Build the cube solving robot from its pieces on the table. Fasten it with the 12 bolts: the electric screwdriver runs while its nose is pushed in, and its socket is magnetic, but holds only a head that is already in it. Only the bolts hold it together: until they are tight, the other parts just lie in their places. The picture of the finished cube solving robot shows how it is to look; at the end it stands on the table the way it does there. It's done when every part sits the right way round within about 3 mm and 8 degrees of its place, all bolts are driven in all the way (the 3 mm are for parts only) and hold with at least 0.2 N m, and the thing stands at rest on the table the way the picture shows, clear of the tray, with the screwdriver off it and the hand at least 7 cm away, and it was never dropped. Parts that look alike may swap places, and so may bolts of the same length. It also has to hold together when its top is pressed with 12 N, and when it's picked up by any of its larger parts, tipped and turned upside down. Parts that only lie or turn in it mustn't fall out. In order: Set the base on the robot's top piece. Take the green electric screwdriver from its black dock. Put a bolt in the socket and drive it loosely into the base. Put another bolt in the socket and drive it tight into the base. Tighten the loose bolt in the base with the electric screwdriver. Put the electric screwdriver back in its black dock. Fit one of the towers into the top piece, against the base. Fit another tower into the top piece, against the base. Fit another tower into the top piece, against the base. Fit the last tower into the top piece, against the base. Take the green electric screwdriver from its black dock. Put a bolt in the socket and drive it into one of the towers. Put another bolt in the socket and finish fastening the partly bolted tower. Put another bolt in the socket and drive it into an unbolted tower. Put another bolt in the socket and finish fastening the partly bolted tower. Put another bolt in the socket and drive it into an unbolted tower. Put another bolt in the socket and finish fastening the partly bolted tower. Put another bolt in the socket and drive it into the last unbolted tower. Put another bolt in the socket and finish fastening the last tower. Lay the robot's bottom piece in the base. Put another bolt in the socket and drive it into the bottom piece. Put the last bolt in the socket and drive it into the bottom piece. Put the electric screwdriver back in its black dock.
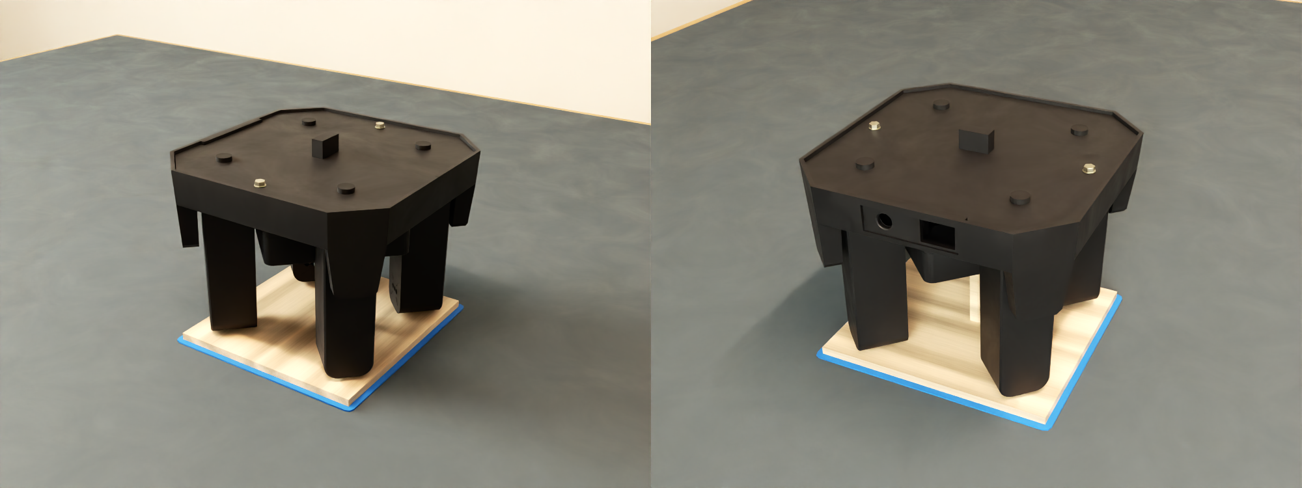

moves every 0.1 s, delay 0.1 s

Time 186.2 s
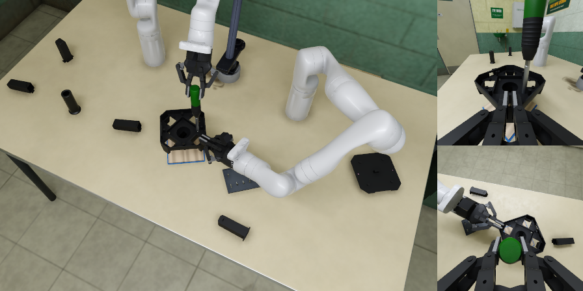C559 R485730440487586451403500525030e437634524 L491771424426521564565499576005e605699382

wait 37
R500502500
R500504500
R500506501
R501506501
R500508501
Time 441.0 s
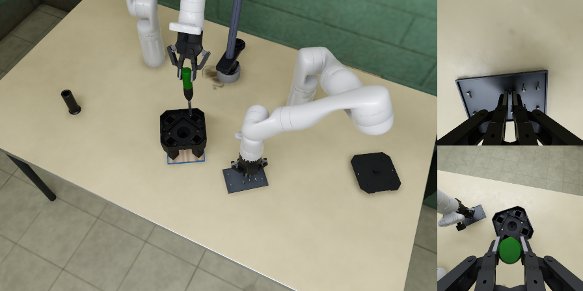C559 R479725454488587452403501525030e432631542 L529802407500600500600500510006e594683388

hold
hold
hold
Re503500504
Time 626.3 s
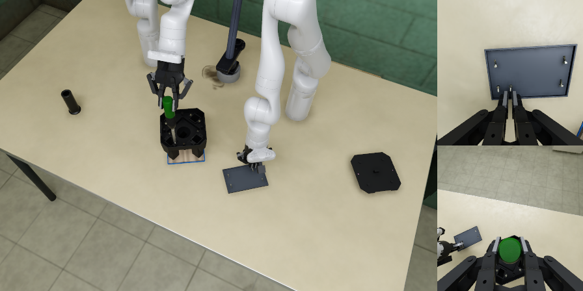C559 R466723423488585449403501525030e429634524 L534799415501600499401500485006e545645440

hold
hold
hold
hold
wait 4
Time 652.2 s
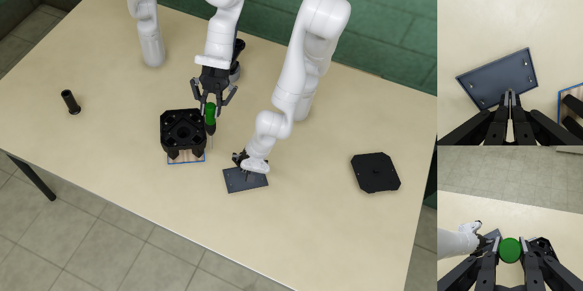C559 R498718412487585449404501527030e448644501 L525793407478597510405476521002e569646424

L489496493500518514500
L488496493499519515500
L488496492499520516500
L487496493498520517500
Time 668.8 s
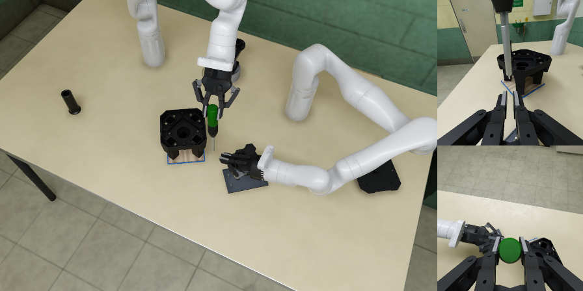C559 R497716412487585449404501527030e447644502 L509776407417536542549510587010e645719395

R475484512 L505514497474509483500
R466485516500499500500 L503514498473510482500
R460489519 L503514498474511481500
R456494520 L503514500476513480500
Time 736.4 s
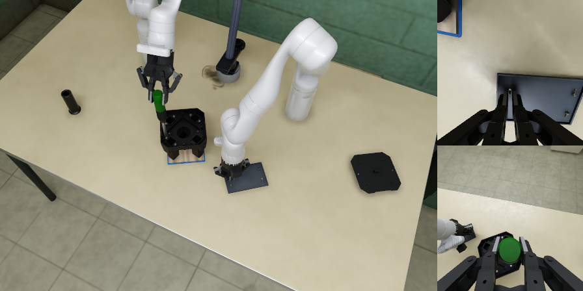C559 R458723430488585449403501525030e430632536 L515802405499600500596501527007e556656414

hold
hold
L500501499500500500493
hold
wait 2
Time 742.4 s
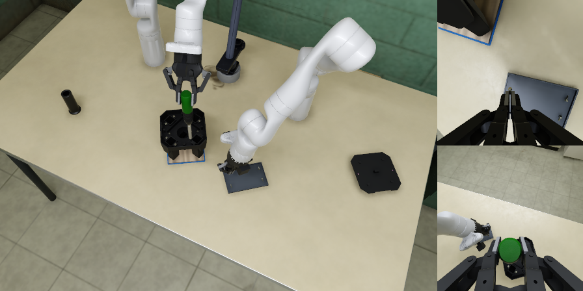C559 R485712418494585448401501513030e436638513 L513792405474596513587518546002e586657408

R533510485499496500500 L495490502518487520500
R526511488 L495489502520487520500
R516510493 L494488503521487520500
R508506497 L493488503522487520500
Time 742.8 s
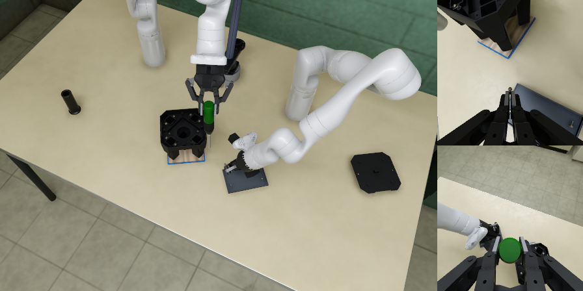C559 R498717412496585447400501509030e442642504 L511787407446579528570524567002e616676398

R503502499500499499500 L493488502524488520500
L494488502525490519500
L494488503525492518500
R500499501 L492487504523493517500
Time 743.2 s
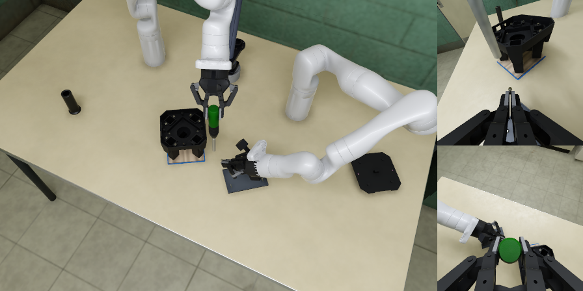C559 R499718411497585447400502508030e442642504 L509782408422549539552515584002e638707393

L490487505520495514500
L489488505515497510500
L490490505509498506500
L491492504504499503500
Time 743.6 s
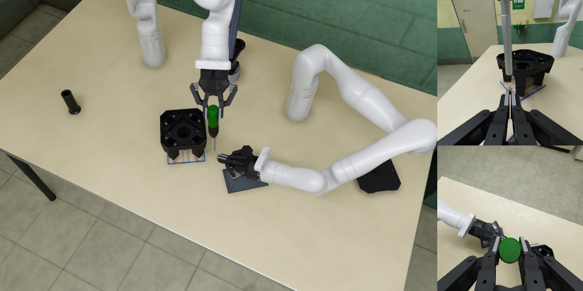C559 R499718411497585447400502508030e442642504 L504777410413523544545501589002e643726393

L493495503
L496497502
L498498501
hold
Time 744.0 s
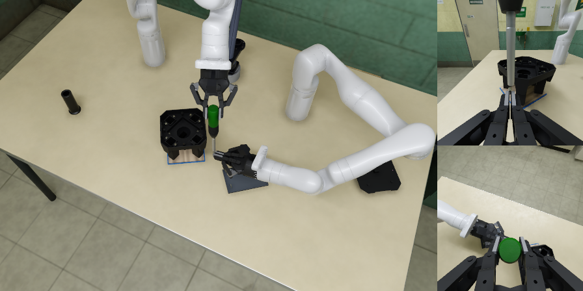C559 R499718411497585447400502508030e442642504 L502775411413521544545500589002e642727392

L500500501
hold
hold
hold
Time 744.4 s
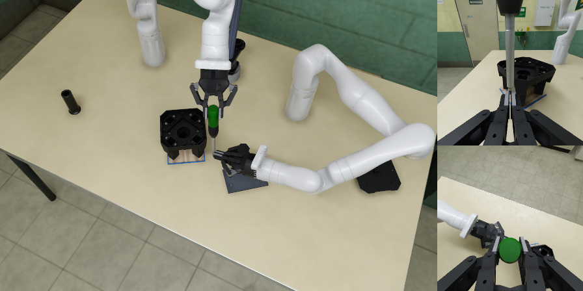C559 R499718411497585447400502508030e442642504 L502775411413521544545500589002e642727392

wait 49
L500499500
L500498500
L500497500
L501496501
L501496501
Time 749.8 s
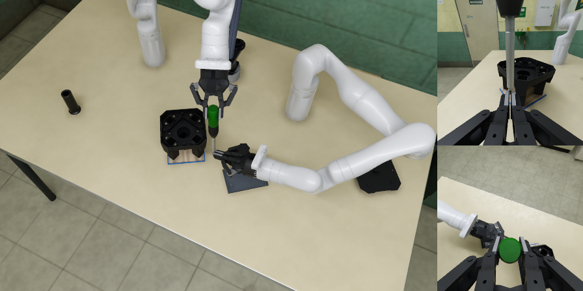C559 R499718411497585447400502508030e442642504 L502774411413521544545500589002e642726392

L500498500
L499498499
hold
L500499500
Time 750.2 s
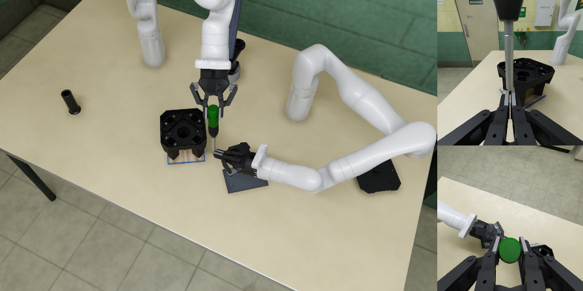C559 R499718411497585447400502508030e442642504 L502773411413521544545500589002e642725392

hold
hold
hold
hold
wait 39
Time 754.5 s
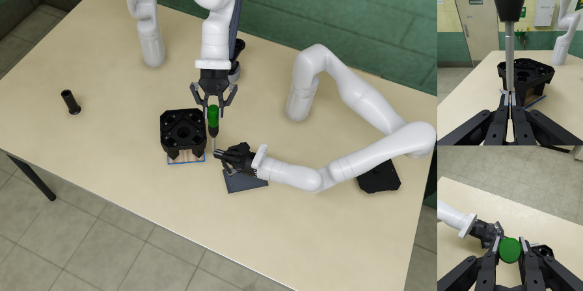C559 R499718411497585447400502508030e442642504 L502773411413521544545500589002e642725392

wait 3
R500500500500498500500
R499499500500496500500
R499498500500496500500
R499499500
R500500500500503500500
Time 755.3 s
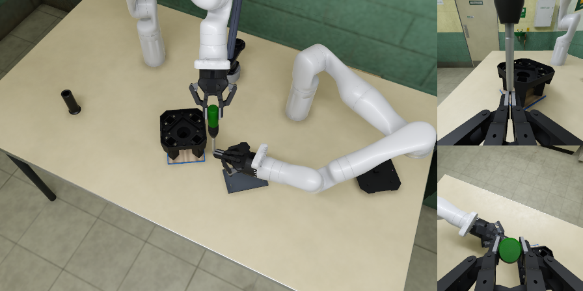C559 R499718411500585447400502503030e440642504 L502773411413521544545500589002e643726392

R500500500500508501500
R501500500500512501500
R500500500500515500500
R500500500500514500500
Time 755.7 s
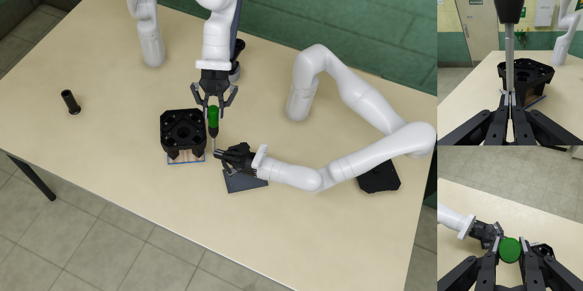C559 R499718411493585448401502517030e445643502 L502773411413521544545500589002e642725392

R501500501500511501500
R500500501499506501500
R500500500500502500500
hold
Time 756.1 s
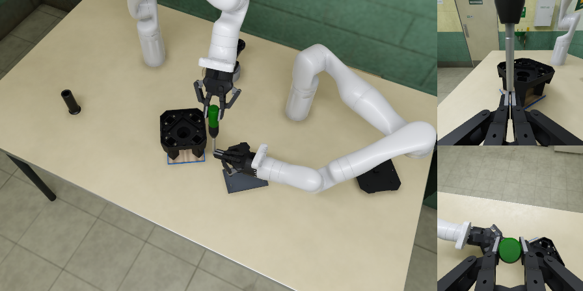C559 R499718411485585449405501530030e449645501 L502773411413522544545500589002e642725392

hold
Re503498504
hold
hold
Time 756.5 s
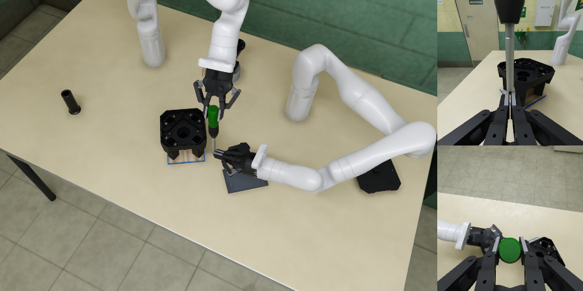C559 R499718411486585449405502530030e450644502 L502773411413521544545500589002e643725392

hold
hold
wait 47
L500500500500500501514
L500500500500500501504
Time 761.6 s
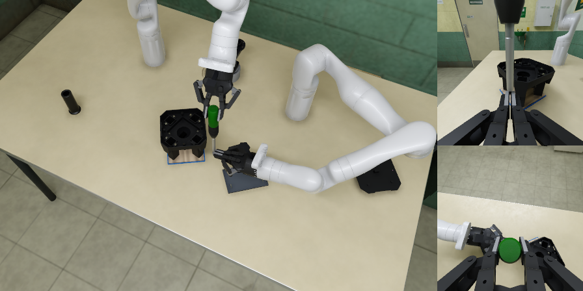C559 R499718411486585449405501530030e450644502 L502773411413521544545500589002e643726392

hold
hold
hold
hold
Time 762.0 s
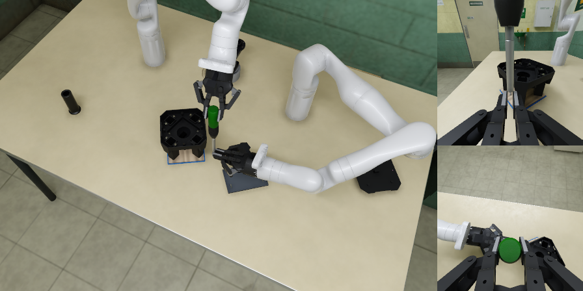C559 R499719411486585449405501530030e450644501 L502773411413521544545500589010e643726392

hold
L502500499
L505501498
L510502494498500498500
L514504490496501497500
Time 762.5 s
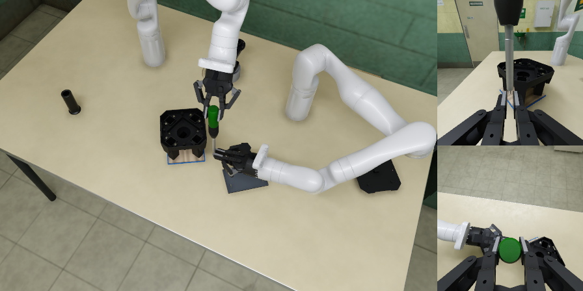C559 R499719411486585449405502530030e450644502 L504773411413521544545500589010e644725393

R498497503 L515506488490502494500e498468504
R496495507 L514509489484504490500
R492492514499499500500 L511510490479506487500
R489492522500498500500 L508512489476508484500
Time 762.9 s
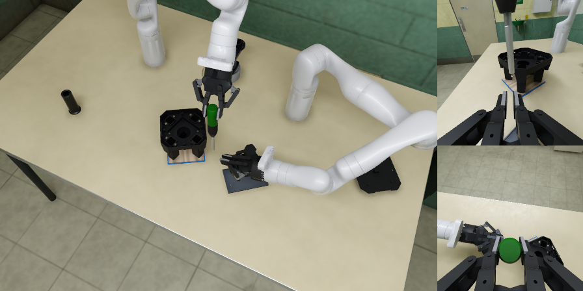C559 R498717413486585449404502530030e448642505 L510776406418538542549511586010e641707395

R484495530500498500500 L506512490474510482500
R482500535500498500500 L505513490474511481500
R484507533500498500500 L504513491476512481500
R487511526501498500500 L504512491477514480500
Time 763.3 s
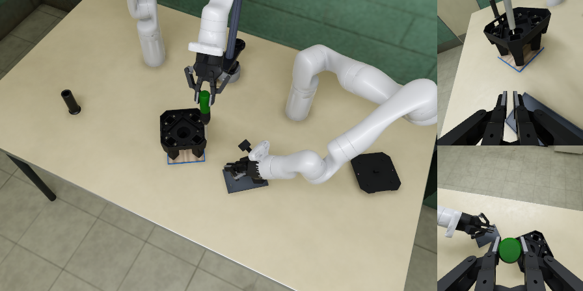C559 R491717426487584448404502526030e441636519 L513782401438571532566526570010e621678398

R491513517 L504513491478515479500
R495511509 L503513490479516479503
R499508504 L502513492481516479500
R500505501 L502512493483516479496
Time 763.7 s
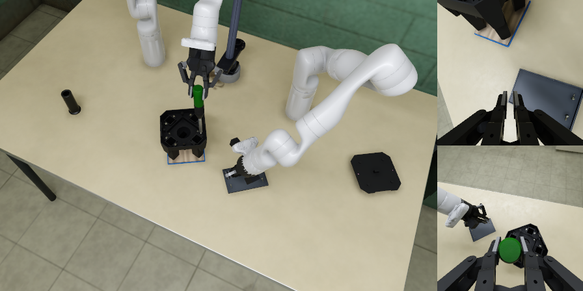C559 R488722433488585448403502525030e439634523 L514787397468593517587521545013e591660405

L502514494486514480500
L502517494489512483500
R500499499 L502519495493508488500
L502518497496504493500
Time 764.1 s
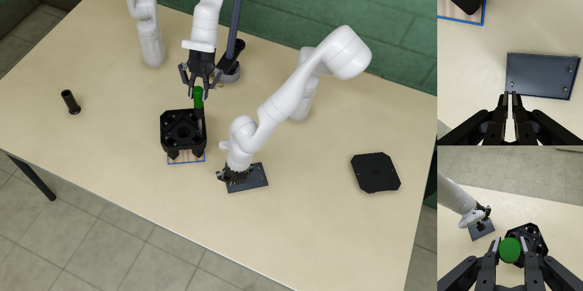C559 R488723433488585449403501525030e439634522 L514794394495600503597504524006e569658409

L502514499498502497500
L500508500
L501504500
L500502501
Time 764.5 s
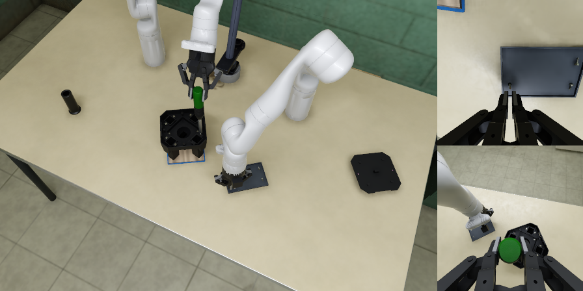C559 R488723432488585449403502525030e439635522 L515798393499600500598501521006e565659408

hold
hold
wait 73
L500501501500498501504
L500502502499493504500
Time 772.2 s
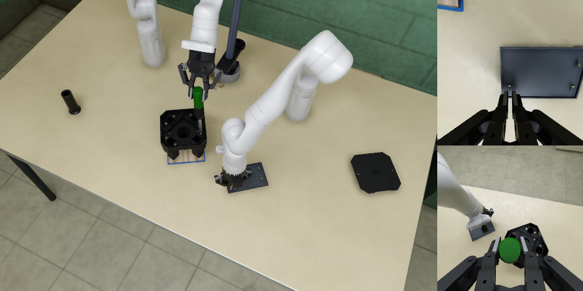C559 R488723432488585449403502525030e439635522 L515799394499600500598501522006e565659408

R500500500 L500504503499492507500
R500502501 L500504504499495508500
R500503501 L500504504499498506500
R500504500 L500504502499500504500
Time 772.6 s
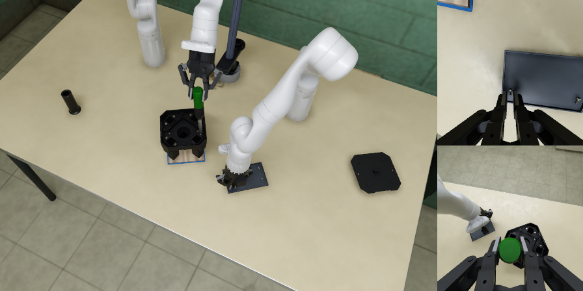C559 R488724433488585449403502525030e439635522 L515801395489599498595511530010e568658409

R500503500 L500504501
R500502500 L501503500
R501500501 L500502500
hold
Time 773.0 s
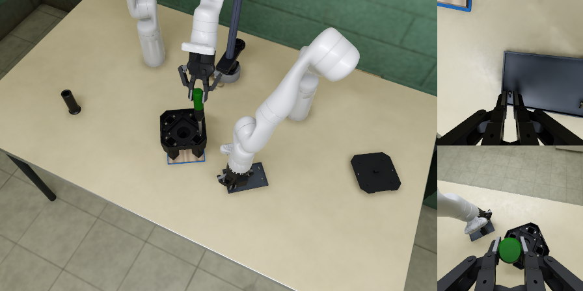C559 R488725433488585449403502525030e440635522 L515802396488599498595513529010e568658408

L500501500500500500497
hold
hold
hold
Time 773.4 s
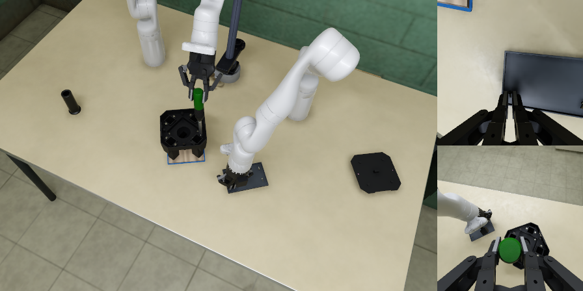C559 R488725433488585448403501525030e440635522 L515802395487599498595513529006e568658408

R500499500
hold
L501500501
hold
L501499501
L502498503
L503499504
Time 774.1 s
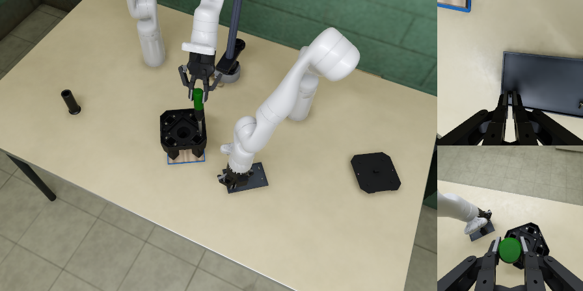C559 R488725433488585448403501525030e440635522 L515802396488599498595513529006e568657409

hold
L501502501500500500504
hold
hold
